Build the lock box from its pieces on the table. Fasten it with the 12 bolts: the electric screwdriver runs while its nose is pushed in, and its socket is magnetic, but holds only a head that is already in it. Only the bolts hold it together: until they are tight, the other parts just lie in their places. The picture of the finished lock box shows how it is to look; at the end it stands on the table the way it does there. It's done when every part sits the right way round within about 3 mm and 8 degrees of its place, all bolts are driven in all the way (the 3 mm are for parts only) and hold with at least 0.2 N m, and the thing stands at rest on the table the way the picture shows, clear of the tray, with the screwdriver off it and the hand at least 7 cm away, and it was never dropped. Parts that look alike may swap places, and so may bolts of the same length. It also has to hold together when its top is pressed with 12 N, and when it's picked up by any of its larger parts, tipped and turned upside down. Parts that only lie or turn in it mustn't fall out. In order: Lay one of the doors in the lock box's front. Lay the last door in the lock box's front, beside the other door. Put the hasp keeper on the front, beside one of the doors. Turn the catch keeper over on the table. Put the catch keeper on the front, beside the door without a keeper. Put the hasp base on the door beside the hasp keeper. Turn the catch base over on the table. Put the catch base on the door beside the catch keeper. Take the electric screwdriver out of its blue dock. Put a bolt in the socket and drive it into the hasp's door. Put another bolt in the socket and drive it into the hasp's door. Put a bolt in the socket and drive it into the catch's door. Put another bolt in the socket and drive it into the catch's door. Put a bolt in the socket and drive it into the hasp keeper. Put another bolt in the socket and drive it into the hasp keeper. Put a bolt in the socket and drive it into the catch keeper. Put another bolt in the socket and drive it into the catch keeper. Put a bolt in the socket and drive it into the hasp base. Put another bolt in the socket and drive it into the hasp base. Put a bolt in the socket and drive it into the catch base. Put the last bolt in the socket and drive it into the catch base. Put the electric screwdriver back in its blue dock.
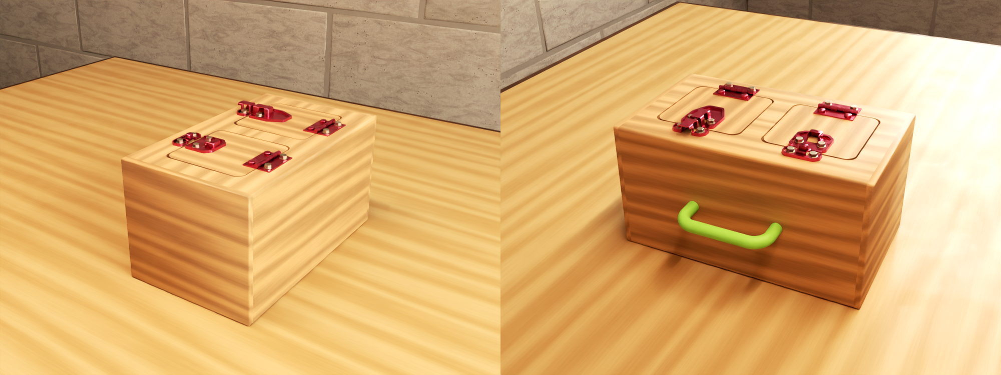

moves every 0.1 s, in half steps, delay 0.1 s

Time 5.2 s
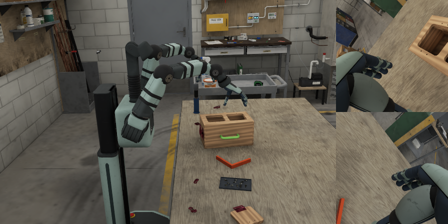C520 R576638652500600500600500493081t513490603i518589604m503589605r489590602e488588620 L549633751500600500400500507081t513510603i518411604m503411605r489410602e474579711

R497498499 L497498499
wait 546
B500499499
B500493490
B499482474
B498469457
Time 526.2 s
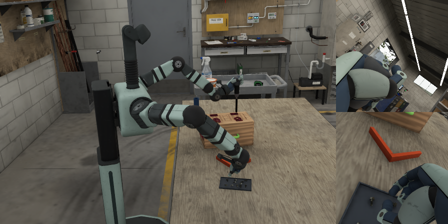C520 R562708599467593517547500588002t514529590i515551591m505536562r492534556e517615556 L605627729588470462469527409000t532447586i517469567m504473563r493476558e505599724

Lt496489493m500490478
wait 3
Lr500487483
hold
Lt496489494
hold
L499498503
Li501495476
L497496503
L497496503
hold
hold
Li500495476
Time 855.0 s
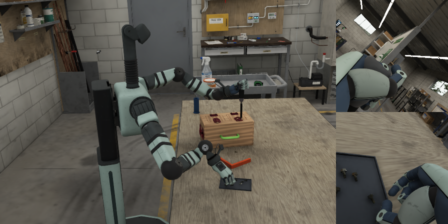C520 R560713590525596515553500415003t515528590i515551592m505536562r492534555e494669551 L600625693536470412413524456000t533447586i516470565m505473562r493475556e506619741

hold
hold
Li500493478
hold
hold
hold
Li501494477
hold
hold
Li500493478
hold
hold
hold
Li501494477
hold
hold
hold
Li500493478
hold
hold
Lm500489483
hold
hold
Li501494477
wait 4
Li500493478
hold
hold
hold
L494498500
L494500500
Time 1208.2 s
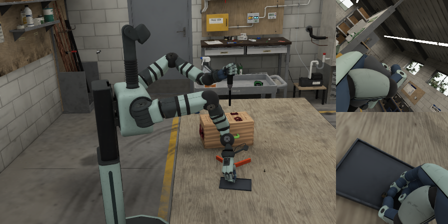C520 R569720604532595498454514412000t515533590i517545591m505537558r492534553e538617610 L574594659512469406405523481000t533447586i516470564m505472561r492474555e498596741

R497488499m500500497r500500498
R498484501r500500498 Lr502489487
R496484501m500500498r500500498
R496488499m500500498r500501498
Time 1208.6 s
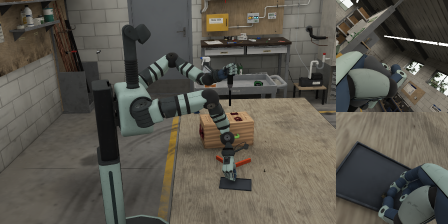C520 R569718604532595498454514412000t515533590i517545591m505537555r492534550e538615609 L575594659512469406405523481000t533446586i516470564m505472561r492474555e498596741

Rm500501498r500501498
Rr500501498 Li501494478
R498498501
Rr500501499
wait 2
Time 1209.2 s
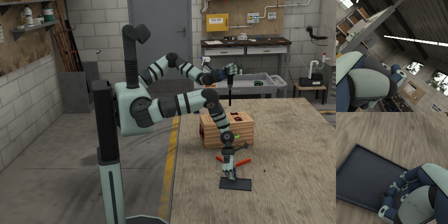C520 R568717604532595498454514412000t515533590i517545591m505538553r492536547e537614609 L575594659512469406405523481000t533446586i517470564m505472561r493474555e498596741

hold
Ri501494496
Lm500490483
Ri500494496
Lr501489486
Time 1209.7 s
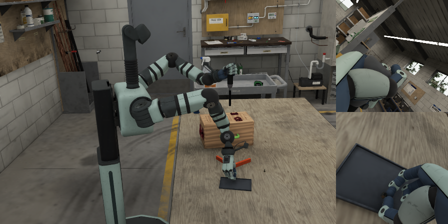C520 R568717604532595498454514412000t515534590i518545591m505538553r492536547e537614609 L575594659512469406405523481000t533446586i517470564m505472561r493474555e498596741

hold
hold
hold
hold
hold
Rt501506497
Li500493478
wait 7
R498498501499498498500 Lm501490484
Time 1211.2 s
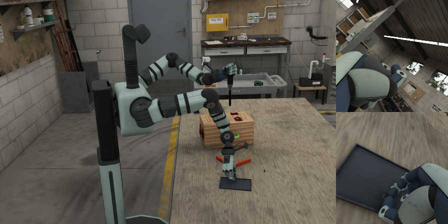C520 R568717604532595498454514412000t515534590i516545591m505538553r492536547e537614609 L575594659512469406405523481000t533447586i516470564m504472561r493474555e498596741

R497498499499496498500
R497498499500492500500
R497498497498488501500
R497498497497484499500i502493495
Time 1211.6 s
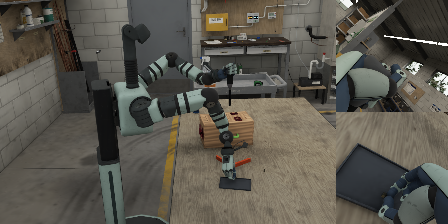C520 R569717604532595500458514410000t515534590i516545591m505538553r492536547e537614609 L575594659512469406405523481000t533446586i516470564m505472561r493474555e498596741

R497496497497480499500
R499496496498476501500t501506498
R499498496500476500500
R497498497499476498500t502506497
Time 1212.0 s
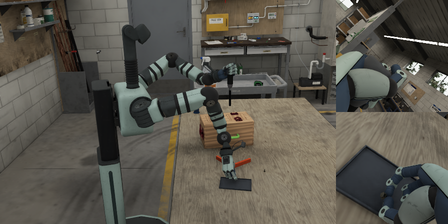C520 R569716603532595503473512405000t515534590i520544591m505538553r492536547e537612608 L575594659512469406405523481000t533446586i516470564m505472561r493474555e498596741

R496496495497476499500
R499496496497476499500t503507496i497494496 Lm500490484
R499498496497476499500
R497498497499478498500
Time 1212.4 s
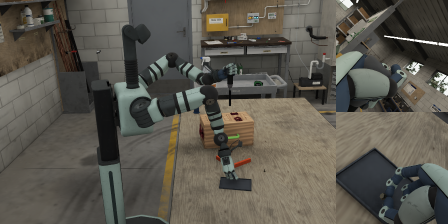C520 R569716602532595508492511401000t515535590i519542590m505538553r492536547e536610607 L575594659512469406405523481000t533446586i516470564m504472561r493474555e498596741

R497498497499478498500t500507496i498496498
R499496496497476499500t500506497
R499498496497476499500
R497498497499476498500i501495498
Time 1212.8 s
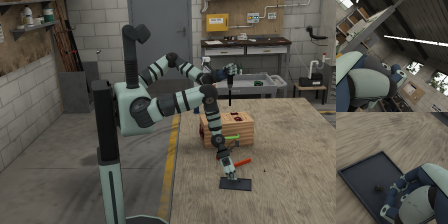C520 R569716602531594512509510401000t514536590i516543590m505538553r492536547e536608606 L575594659512469406405523481000t533446586i516470564m504472561r493474555e498596741

R497498497499476498500i501494497 Li501494478
R498496494497476499500
R499498496499476498500t501507496
R499498496499478498500
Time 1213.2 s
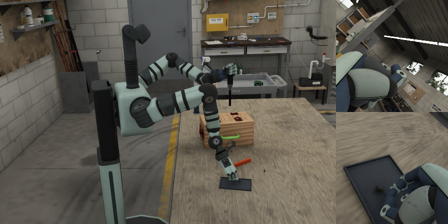C520 R569716601529594516525509404000t514536590i516542591m505538553r492536547e536607604 L575594659512469406405523481000t533446586i517470564m504472561r493474555e498596741

R499498496499478498500
R499498496499476498500t502507496
R497498497499476498500
R497498497499476498500 Lt495490494
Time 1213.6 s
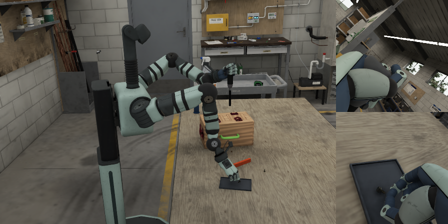C520 R569716600527594521543508410000t514536590i516543591m505538553r492536547e535605599 L575594659512469406405523481000t533446586i517470564m504472561r493474555e498596741

R499498496497476499500
R499496496499476498500
R499496496499476498500
R499496496499476498500
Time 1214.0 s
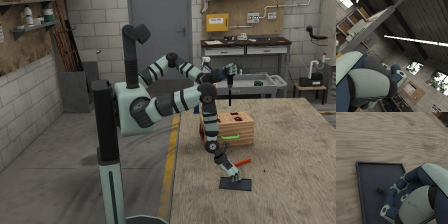C520 R569716600524594524557507418000t514536590i516543591m505538553r492536547e534604596 L575594659512469406405523481000t532446586i517470564m504472561r493474555e498596741

R497498499499476498500
R499498498499478498500
R499498496499478498500
R499498496501476497500
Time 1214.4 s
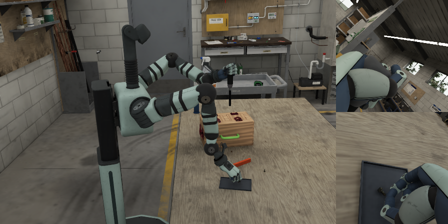C520 R569716599521594527570505429000t514536590i516543591m505538553r492536547e532603591 L575594659512469406405523481000t532446586i517470564m504472561r493474555e498596741

R499496496501476497500 Lt496490494
R499496496499476498500 Li500493478
R497498499499476498500 Lm501490484r500489487
R497498499501476497500
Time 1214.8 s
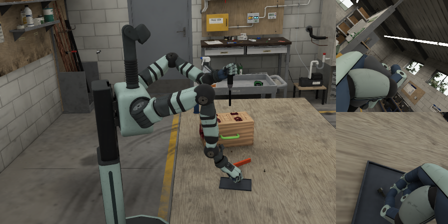C520 R569716598517594531581504442000t514536590i516543591m505538553r492536547e530602584 L575594658512470406405523481000t533446586i516470564m504472561r492474555e498596741

R499498496501476497500
R499498496499476498500
R499496496499476498500
R499496498501476497500
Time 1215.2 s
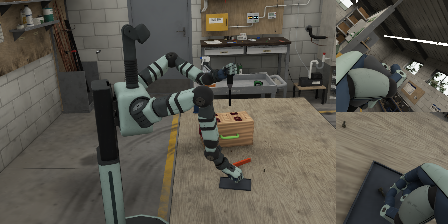C520 R569716598512593534591503459000t514536590i516543591m505538553r492536547e528603578 L575594658512470406405523481000t533446586i516470564m505472561r492474555e498596741

R499496498501476497500
R497498497501476497500
R497498497501476497500
R497498499499476498500 Lr501489486
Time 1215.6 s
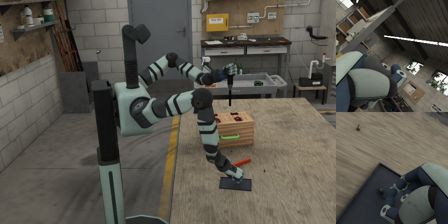C520 R569715597507593536597502476000t514536590i516543591m505538553r492536547e526604574 L575594658512470406405523481000t533446586i516470564m505472561r492474555e498596741

R499498498499476498500
R499498498501476497500
R499498498501476497500
R499498496502478499500
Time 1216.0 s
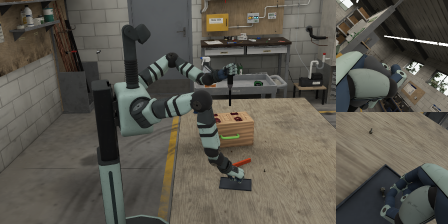C520 R569715597503593537600501492000t514536590i516543591m505538553r492536547e526605572 L575594659512469406405523481000t533446586i516470564m505472561r492474555e498596741

R497496497502480499500
R496496499501484497500
R498498501499490498500
R498498501500494500500
